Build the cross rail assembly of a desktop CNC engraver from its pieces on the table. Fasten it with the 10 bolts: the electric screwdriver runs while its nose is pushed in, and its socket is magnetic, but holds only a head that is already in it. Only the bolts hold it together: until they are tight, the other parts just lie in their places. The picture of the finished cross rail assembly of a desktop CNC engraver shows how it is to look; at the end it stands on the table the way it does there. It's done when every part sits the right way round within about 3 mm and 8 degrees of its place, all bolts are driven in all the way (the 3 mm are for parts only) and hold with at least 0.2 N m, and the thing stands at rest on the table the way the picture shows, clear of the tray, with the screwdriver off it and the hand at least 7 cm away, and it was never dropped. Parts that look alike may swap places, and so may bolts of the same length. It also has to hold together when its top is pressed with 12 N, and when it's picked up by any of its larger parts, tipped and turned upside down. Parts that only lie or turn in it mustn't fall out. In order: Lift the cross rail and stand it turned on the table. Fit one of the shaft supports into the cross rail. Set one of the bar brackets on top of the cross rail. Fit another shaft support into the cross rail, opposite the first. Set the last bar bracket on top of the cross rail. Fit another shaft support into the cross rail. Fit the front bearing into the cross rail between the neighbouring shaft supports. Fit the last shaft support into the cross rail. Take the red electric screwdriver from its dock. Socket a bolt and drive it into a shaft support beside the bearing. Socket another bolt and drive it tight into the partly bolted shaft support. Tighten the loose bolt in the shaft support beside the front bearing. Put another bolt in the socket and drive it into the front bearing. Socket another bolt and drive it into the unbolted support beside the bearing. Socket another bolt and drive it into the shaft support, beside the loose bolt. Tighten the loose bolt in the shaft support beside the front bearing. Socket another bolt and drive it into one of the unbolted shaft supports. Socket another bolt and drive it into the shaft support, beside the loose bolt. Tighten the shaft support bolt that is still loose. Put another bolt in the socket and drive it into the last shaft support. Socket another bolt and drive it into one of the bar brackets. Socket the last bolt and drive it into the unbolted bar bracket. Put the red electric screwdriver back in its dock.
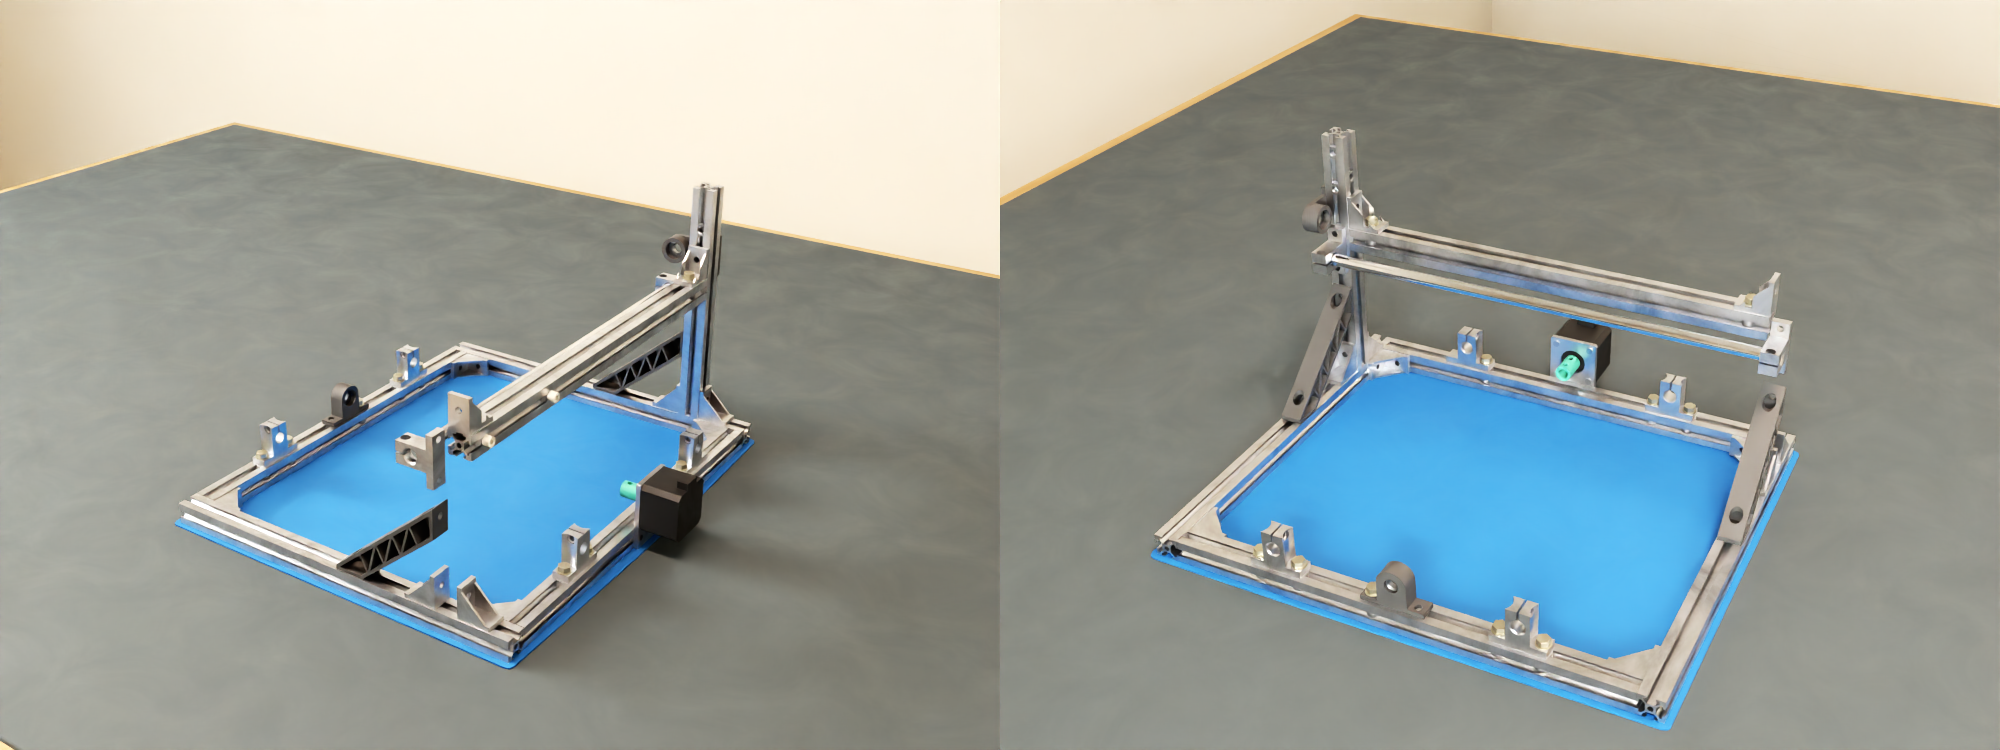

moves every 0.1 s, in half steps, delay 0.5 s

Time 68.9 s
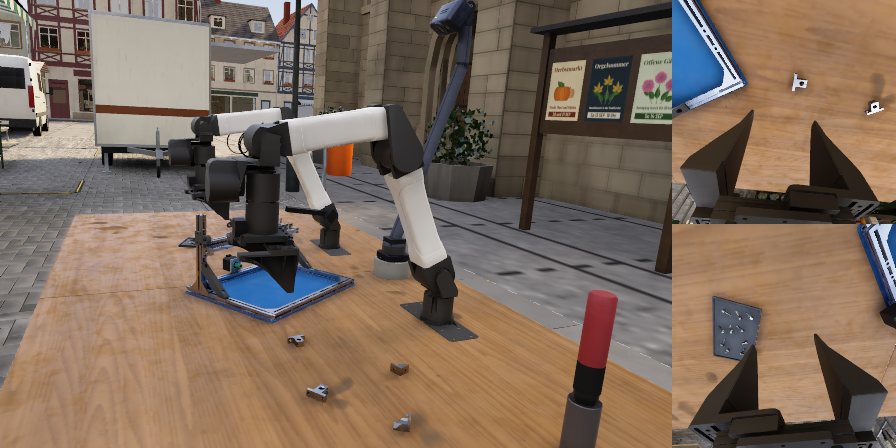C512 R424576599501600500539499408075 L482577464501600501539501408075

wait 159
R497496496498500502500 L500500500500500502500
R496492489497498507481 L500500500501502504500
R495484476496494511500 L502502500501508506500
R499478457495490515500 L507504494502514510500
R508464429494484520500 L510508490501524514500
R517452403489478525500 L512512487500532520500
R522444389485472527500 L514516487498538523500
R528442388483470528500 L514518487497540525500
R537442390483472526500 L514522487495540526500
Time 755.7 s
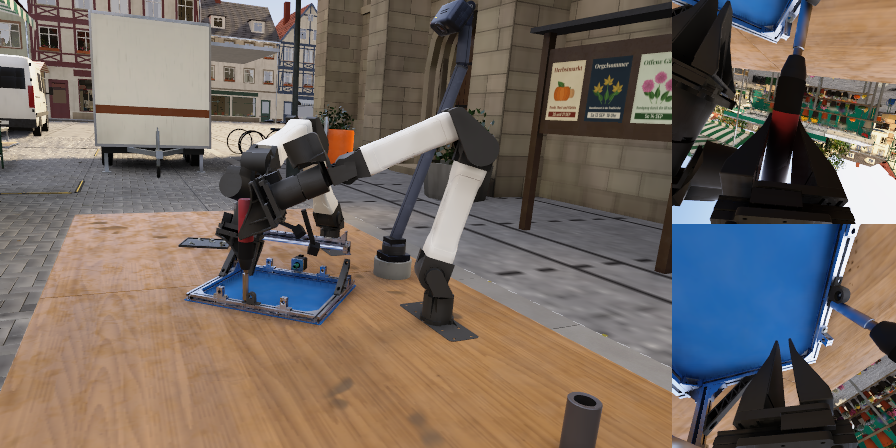C512 R458589517478593469486466407013 L456564497411545502499503400031

L500494500500500500500
L498490500500500502500
L498490498
hold
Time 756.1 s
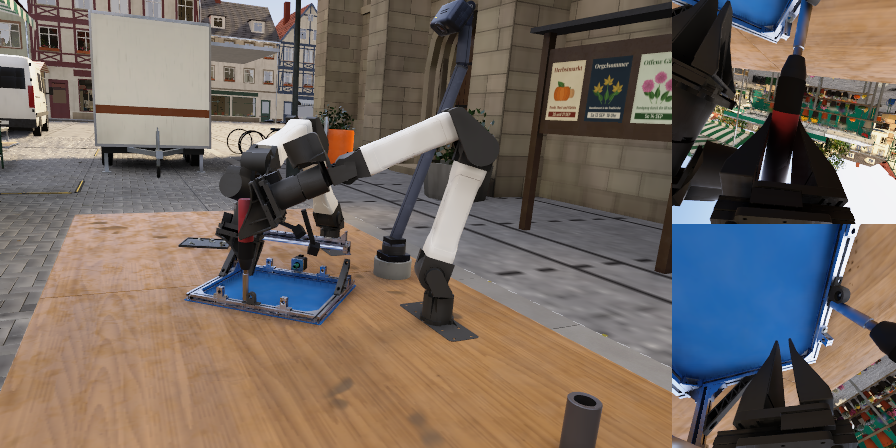C512 R458589517478593469486466407013 L456564497410544502499503400031

L496492501500500502500
hold
hold
hold
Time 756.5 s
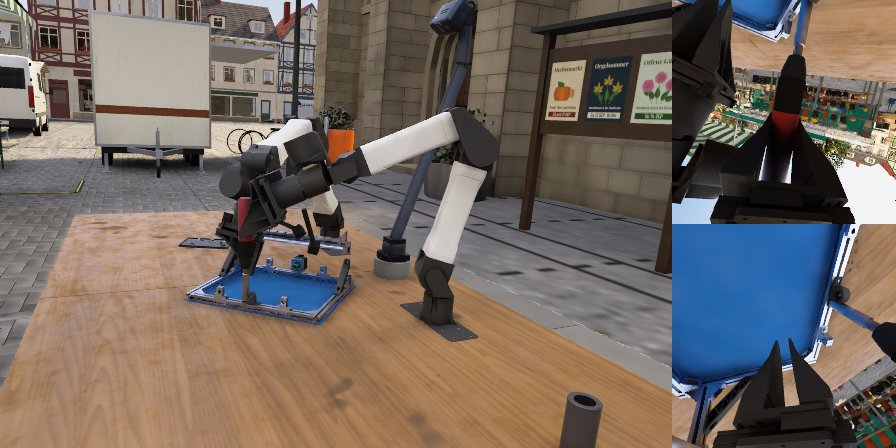C512 R458589517478593469486466407013 L455563497410543503499503400031

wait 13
L500500500500500500500
L506516501499500494500
L516542499499500484500
L532578498500500469500
L553612498499500457500
L573640499499500443500
L590654500499500435500
L591656498
hold
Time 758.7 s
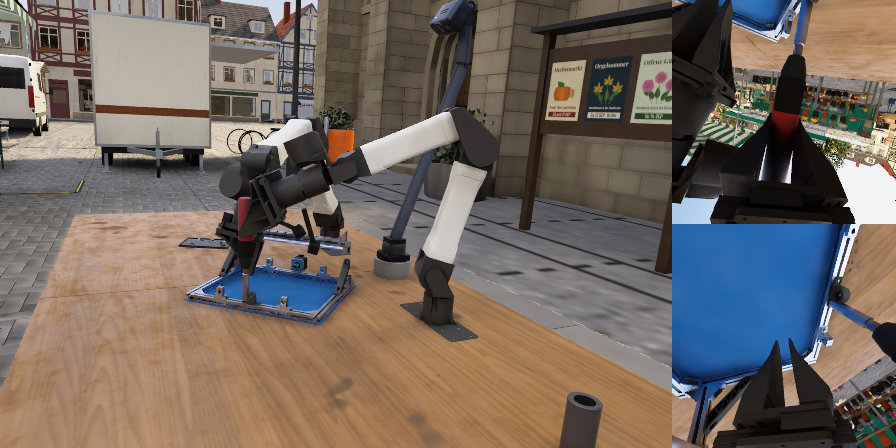C512 R458589517478593469486466407013 L456563496410544502499503400031

hold
L594652499499500435500
hold
hold
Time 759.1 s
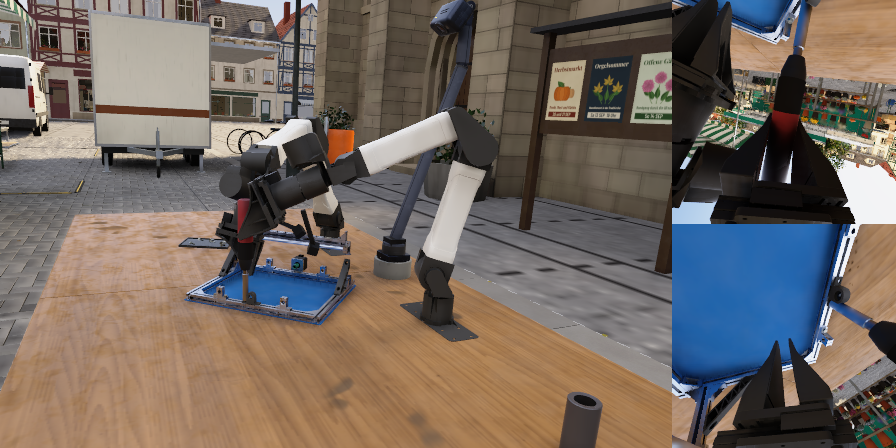C512 R458589517478593469486466407013 L456565497411545502499503400031

hold
hold
hold
hold
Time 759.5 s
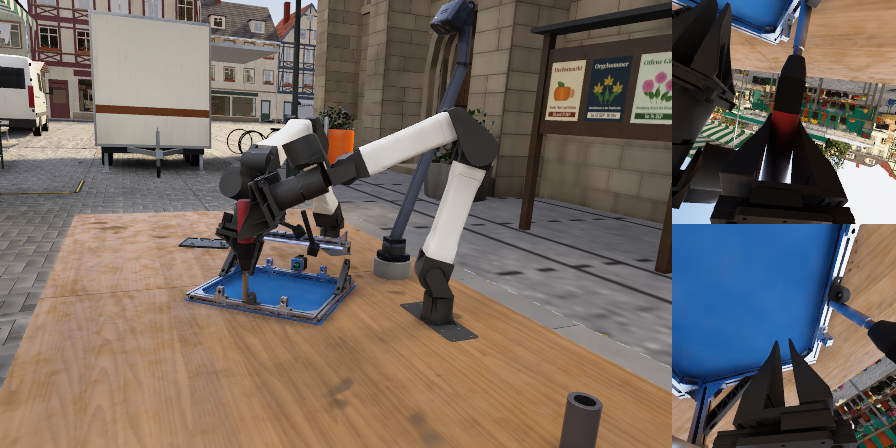C512 R458589517478593469486466407013 L456565497411545502499503400031

hold
L596652499
L598656501499500433500
L600656500
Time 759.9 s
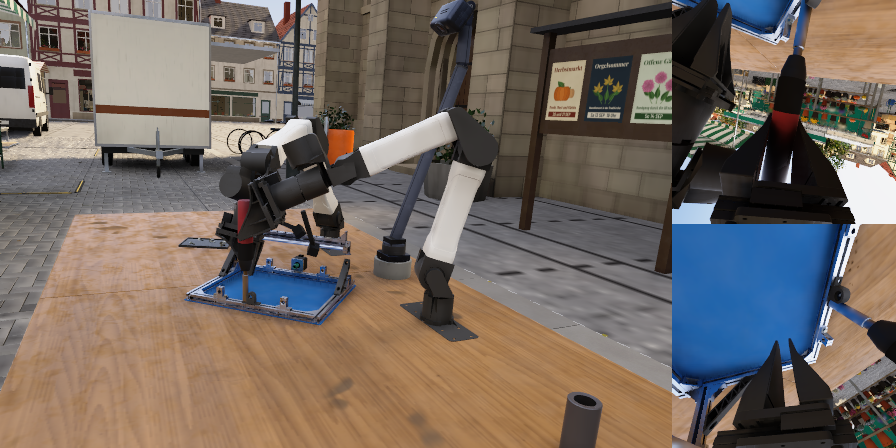C512 R458589517478593469486466407013 L456565497411545502499503400031

L600656498
hold
hold
L594648499499500435500
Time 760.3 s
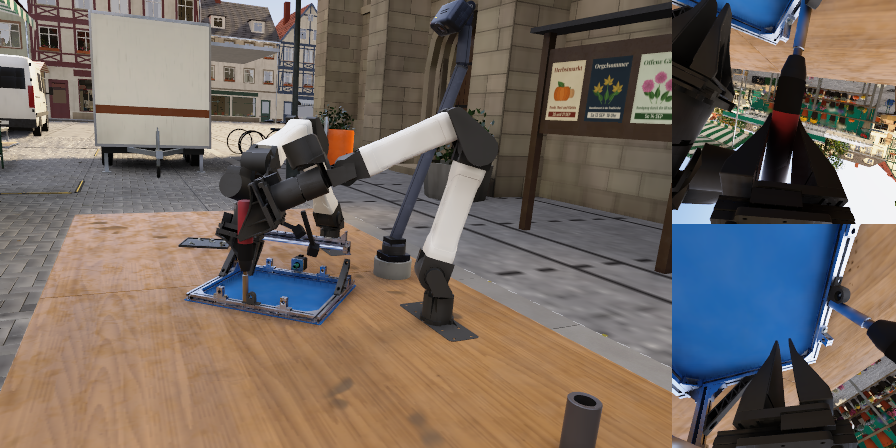C512 R458589517478593469486466407013 L456565497411545502499503400031

L582630502499500443500
L567610501499500453500
L555592501498500462500
L541572500500500471500
L531552500500500480500
L520530500500500488500
L510510500499500496500
L502498500500502502500
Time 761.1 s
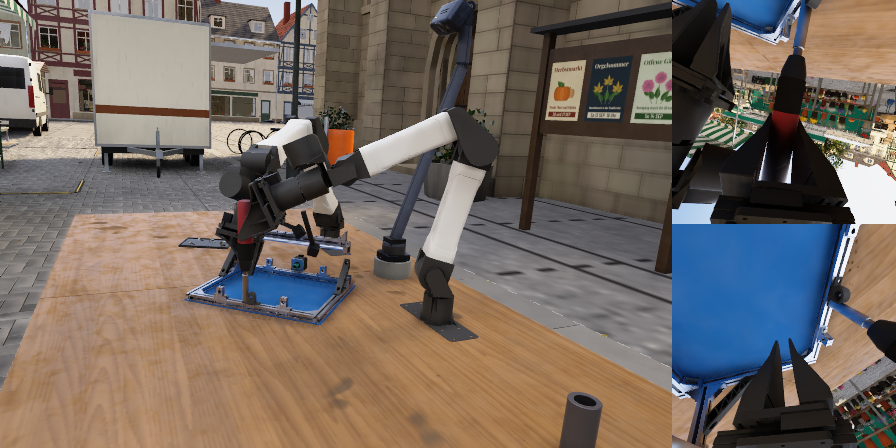C512 R458589517478593469486466407013 L456565497410544502499503400031

L502498500
hold
hold
hold
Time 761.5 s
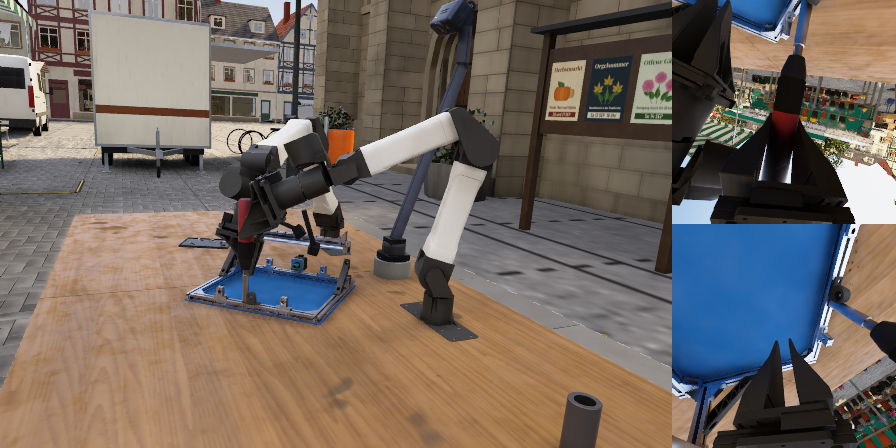C512 R458589517478593469486466407013 L456563497410543502499503400031

hold
hold
L502498502
L496486501499500506500
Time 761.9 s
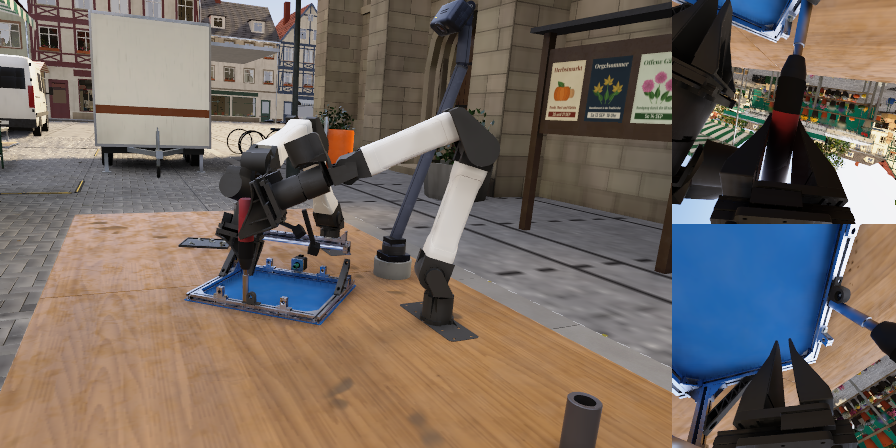C512 R458589517478593469486466407013 L456563497410543502499503400031

L490472500500500512500
L485454497500500518500
L482438500500502520500
L480432500500502522500
L480426500
L478420500
L476414501
L476404501
L475400499
L478400500
L480402500
L480408500
L482414502
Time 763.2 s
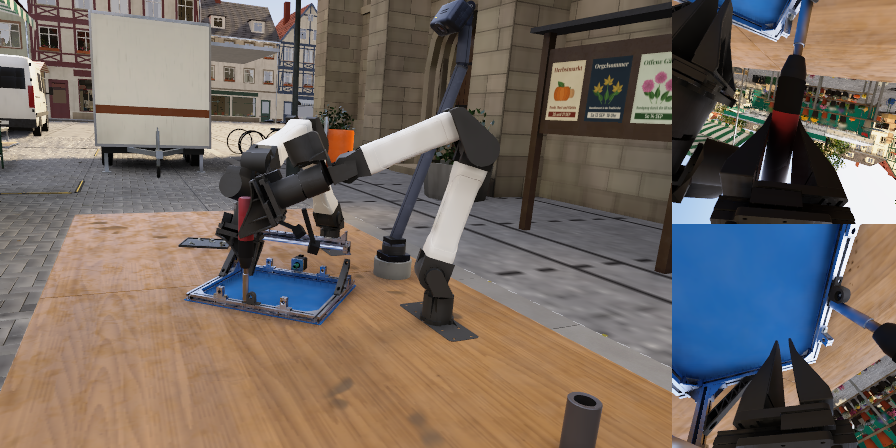C512 R458589517478593469486466407013 L455561497410543502499504400031

hold
hold
hold
hold
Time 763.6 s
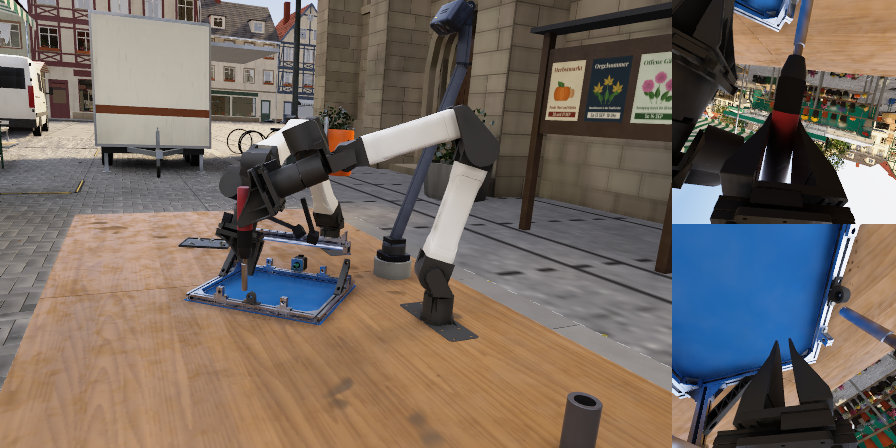C512 R458589517478593469486466407013 L455556497410544503499504400031

hold
hold
hold
hold
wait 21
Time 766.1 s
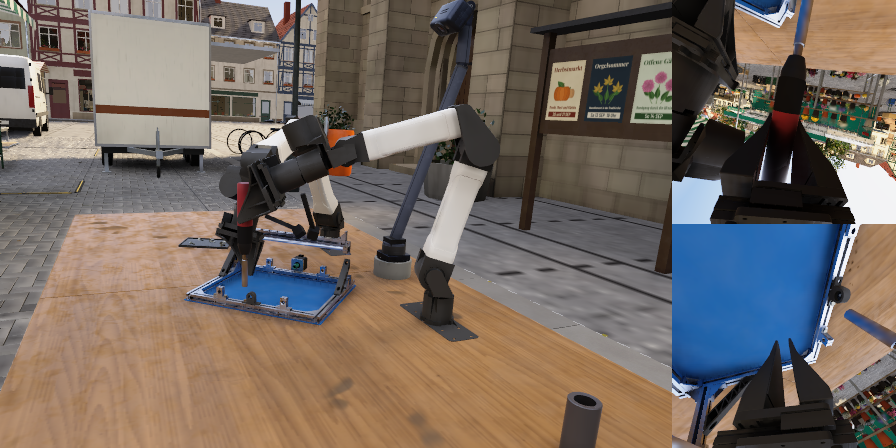C512 R458589517478593469486466407013 L455555497410544503499504400031

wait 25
R498498502 L480432500
R493496504 L480440500
R485486505499494504497 L478444502500500522500
R471468508497488507507
R452448514496480511500 L479444498
R433430520493472518500
R420418526495466524500
R415414534497464527500
R414414538498464529500 L476442501
R415416546500464529500 L472438504501500524500
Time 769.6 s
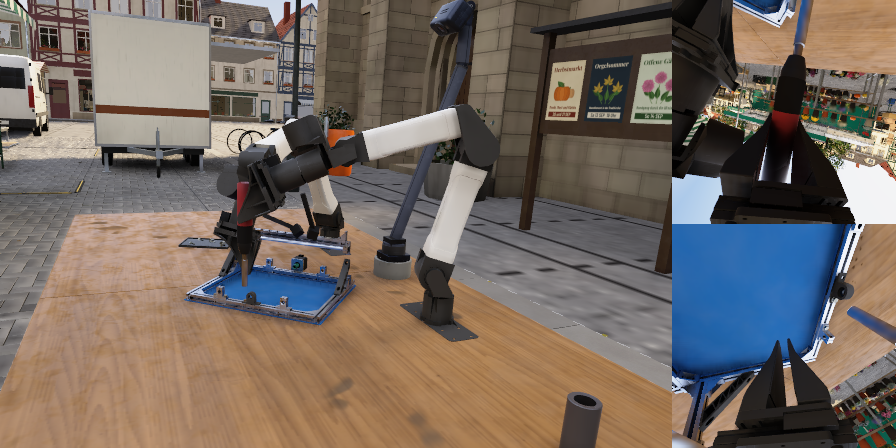C512 R454587519478592469492466406010 L455555497410544502499504400031

R419418551502464530500 L465428507504496528500
R420416557502464530500 L457418517509494533500
R423422563504466530500 L445400532514492540500
R429434572508470527500 L436380546520490549500
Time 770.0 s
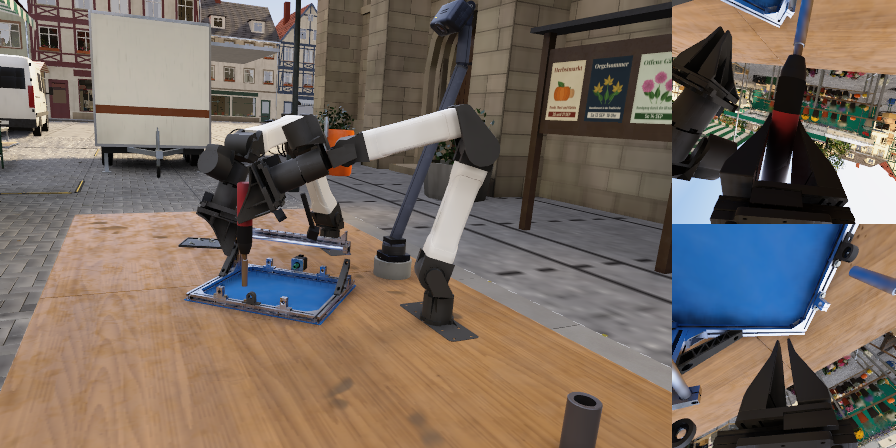C512 R440577524472589463516466407010 L455555497410544503499504400031

R435460584515476522500 L430364557528488556500
R445498599521480512500 L432354567532488559500
R451524610524484505500 L440354575536490558500
R460538616525484501500 L452358585540492555500
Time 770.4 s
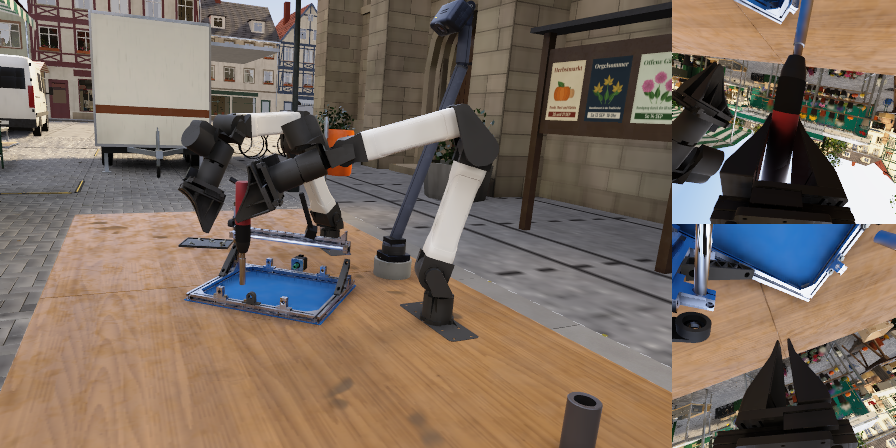C512 R426566533466585459540474412010 L452554499409541501502507400031

R469542619526486499500 L459362592544496554500
R475542619526486497500 L467364597547498552500
R481540620525484495500 L471364598549502549500
R484540624525484493500 L480364602551506549500
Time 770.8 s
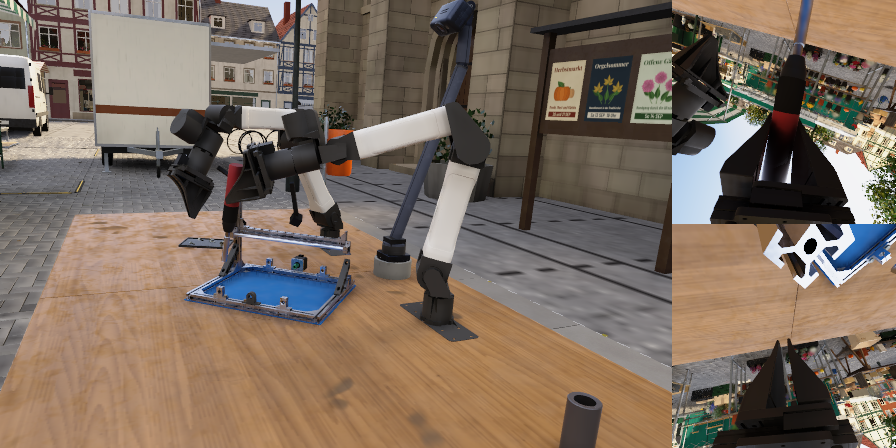C512 R415565548463586464553488416010 L444543509403525499507522403031

R488538623523484491500 L491368606550510545500
R495542626522484489500 L500374610549518541500
R503542628522482487500 L504394611546524534500
R512542630520482486500 L506422609541526522500
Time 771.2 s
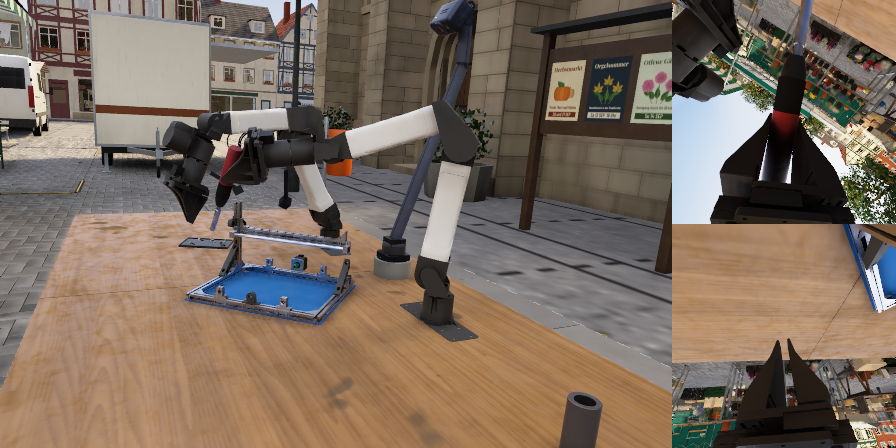C512 R409574568467591475560500420010 L440534524401511500504543410031

R518540629517482484500 L508452609533528512500
R524540628517482482500 L512468610526530507500
R530538627514480481500 L517480613519534502500
R539534623513480481500 L521486614513538502500
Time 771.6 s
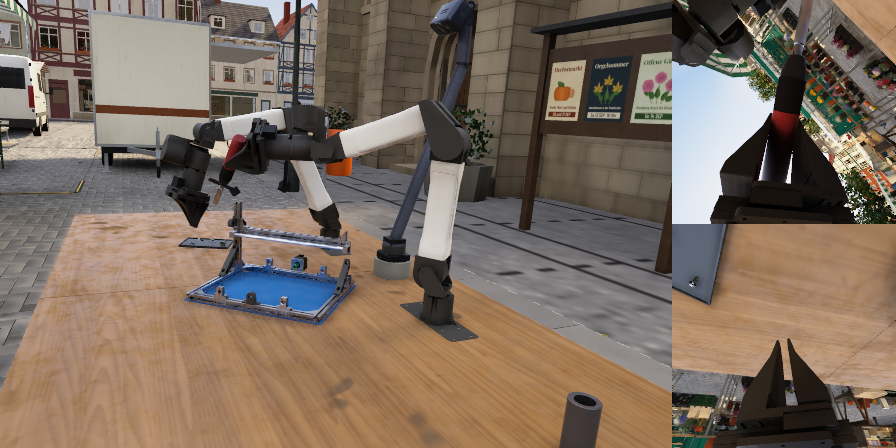C512 R407582589474596486568508427010 L439528542400501510493561421031

R543528610509482482500 L523490614509540502500
R542524585507484482500 L526488609507540503500
R535518560503488487500 L526482599509536504500
R528510535500492492500 L525472583509530506500
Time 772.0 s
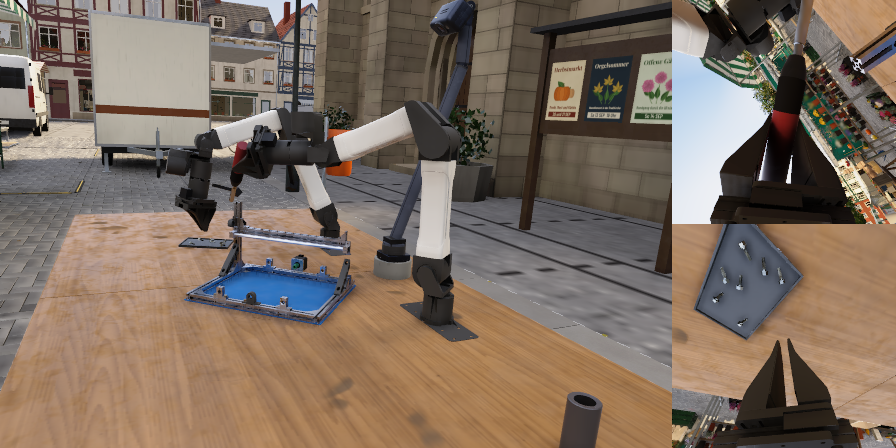C512 R409589611485599494576508435010 L441535559404508526486568428031

L517458562512522510500
R509498506500498498500 L508446541513514514500
L499436527
L494428520516504517500
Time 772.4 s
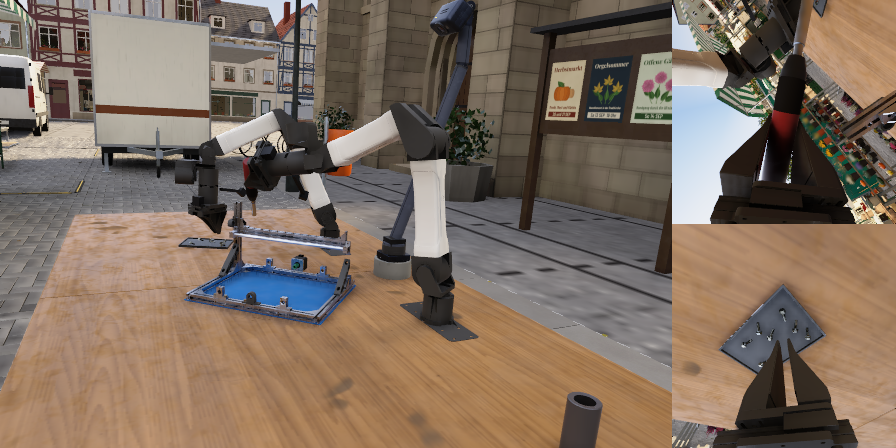C512 R415595627495600498582503443010 L447546575413519546478567429031

hold
hold
L491428516
hold
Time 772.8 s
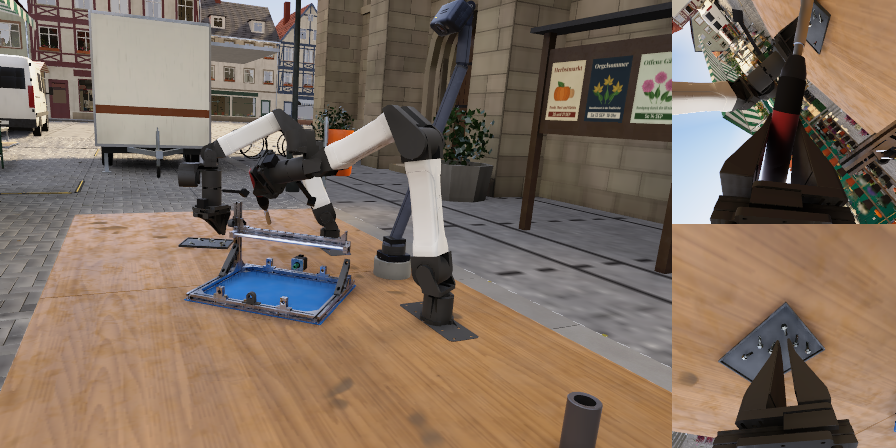C512 R417596628497600499583501445010 L450551582419524553474567430031

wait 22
R504502501 L491426514
R504514499502500498500 L490420510518500519500
R504524497 L491418508518500521500
R504534499
R504540499
R506540499
R506532499
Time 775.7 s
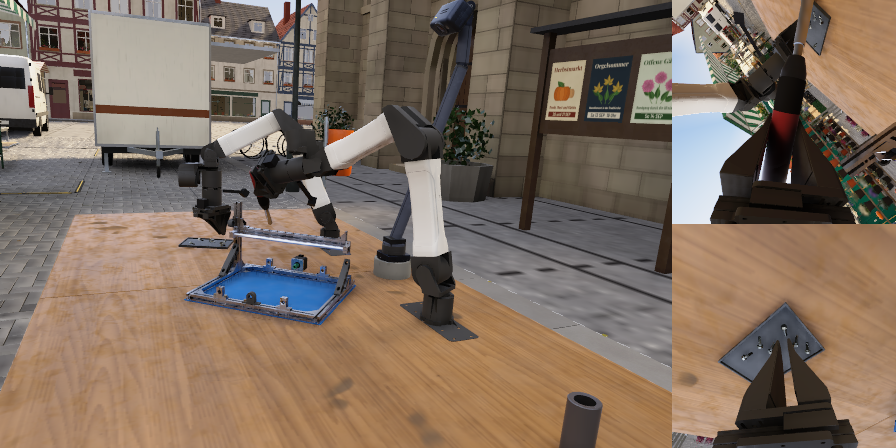C512 R417596628498600499583501445010 L450551581419524553474567430031

R506522501
R504516501
R504512499
R504512499502500498490
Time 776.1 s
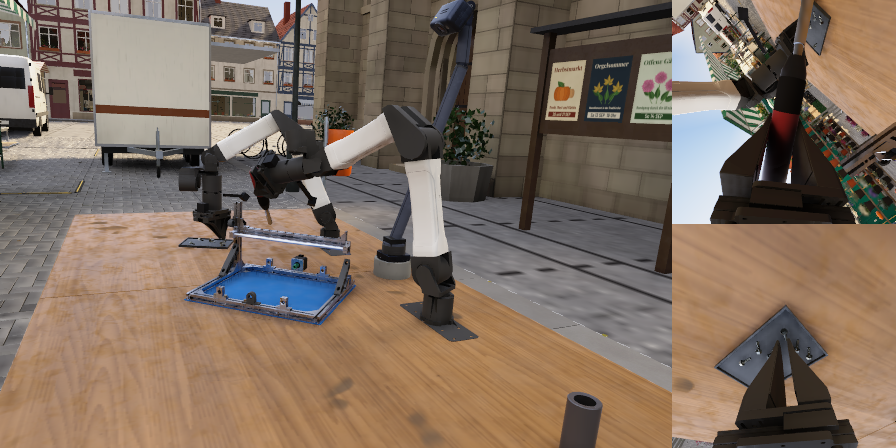C512 R417601628497600499583501445010 L450551581419524553474567430031

hold
hold
hold
hold
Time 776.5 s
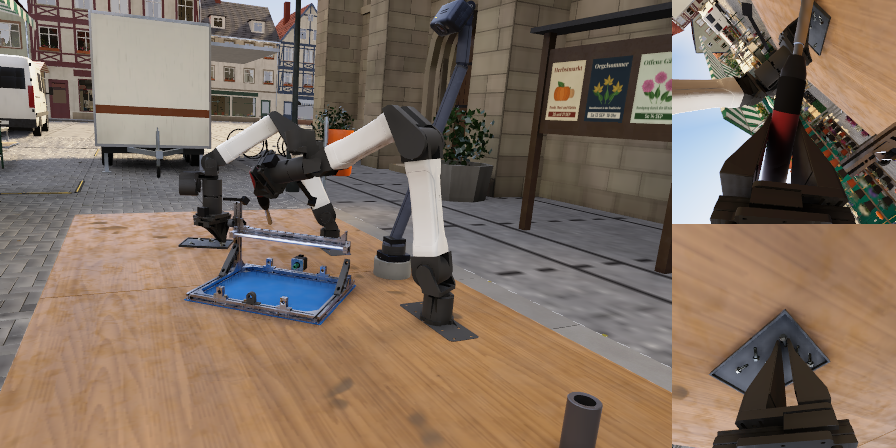C512 R417602628498600499583501445010 L450551581419524553474567430031

hold
hold
hold
hold
hold
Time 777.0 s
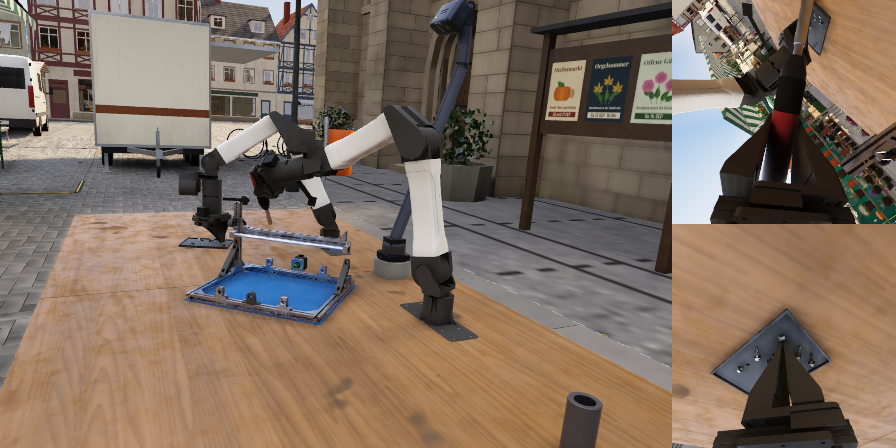C512 R417602628497600499583502445002 L450551581419524553474567430031

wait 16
R506510499
R502502500500500498500
R496494501500500500500
R494484499498500502500
R493474495
R494466493
R497460496497502505500
R502464500496506503500
R508472500496512501500
R519484504495518497500
R530492506493522493500
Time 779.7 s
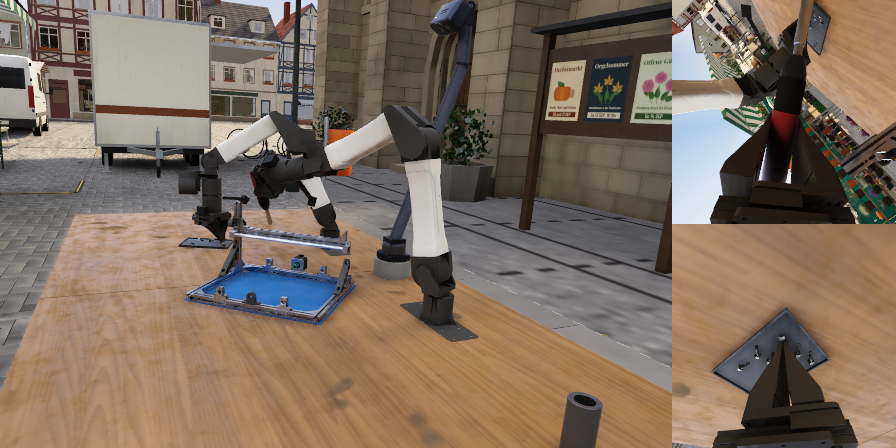C512 R417600628498600499583501445002 L450551581419524553474567430031

R540498506492528489500
R550502504491534486500
R554502503491538484500
R555500499491540484500
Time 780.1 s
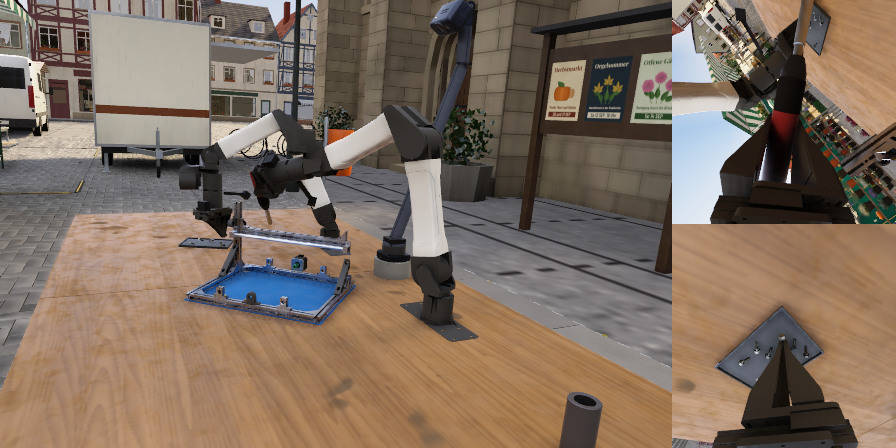C512 R419597628499600498581500442002 L450551581419524553474567430031

R555498497491542484500
R553498498491542484500
R552498496491542484500
R552498496490542482500
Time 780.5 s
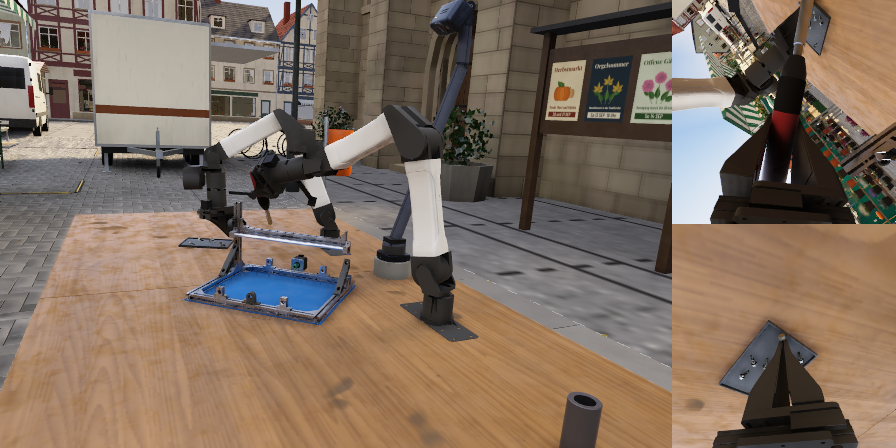C512 R425597629505600493568491428002 L450551581419524553474567430031

R551496492492540481500
R551494490492540481500
R548492486492540481500
R546490487492542481500
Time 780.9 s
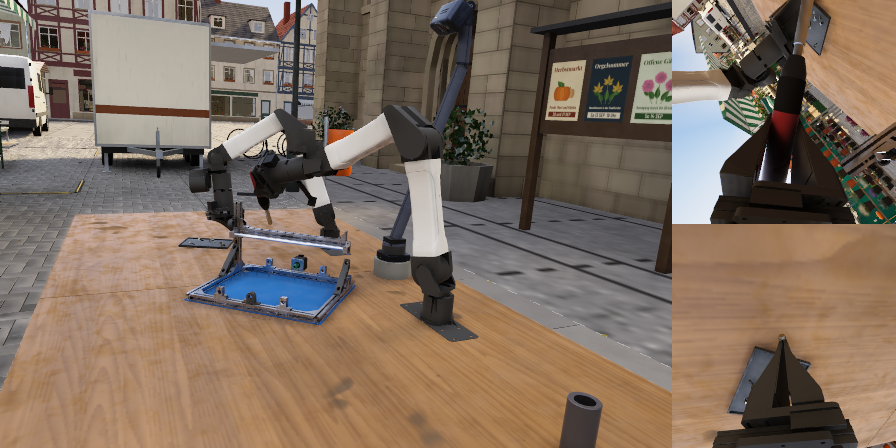C512 R434598629512598485548481414002 L450551581419524553474567430031

R542490487494542481500
R540490488494540481500
R538490486492540481500
R535492483492542481500
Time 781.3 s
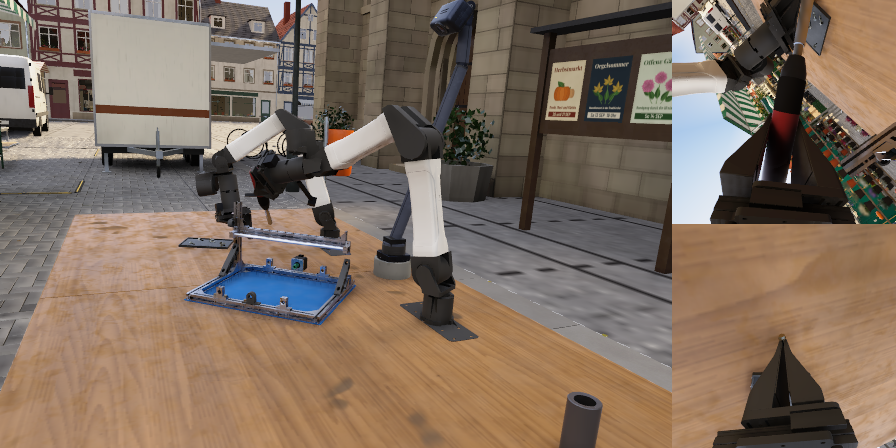C512 R442598628518596478525473407002 L450551581419524553474567430031

R529494482493542483500
R523494481493542483500
R521494483493542485500
R519494484493542483500
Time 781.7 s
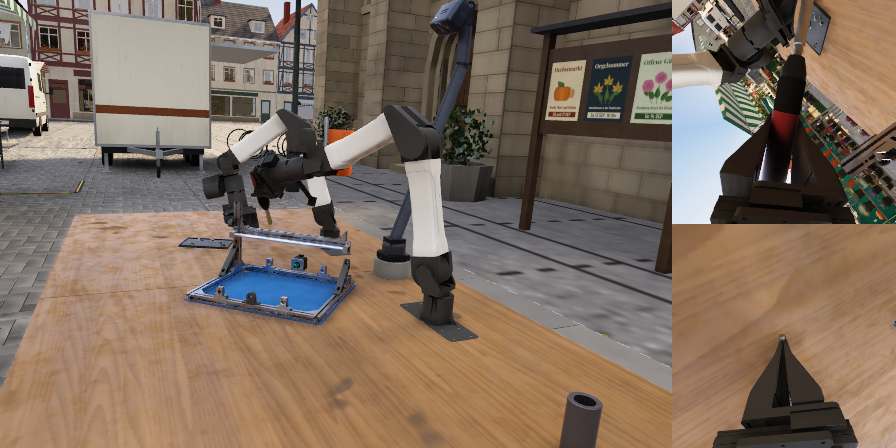C512 R448597626523593470500469405002 L450551581419524553474567430031

R519492484493540483500
R517492482493540483500
R515490483493540483500
R513492483493540483500
